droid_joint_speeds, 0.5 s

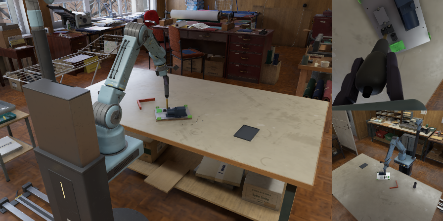R joints 1 34 14 93 -45 62 -104, 614 26 970, 11 -24 -97, -91 -41 0, 34. Torso joints 490. Base. Camera -697 -812 1543, 75 49 -44, 53 -85 -2

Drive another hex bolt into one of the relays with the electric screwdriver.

[0.00, 0.00, 0.00, 0.00, 0.00, 0.00, 0.00, 0.73, 0.000, 0.000, 0.000, 0.000]
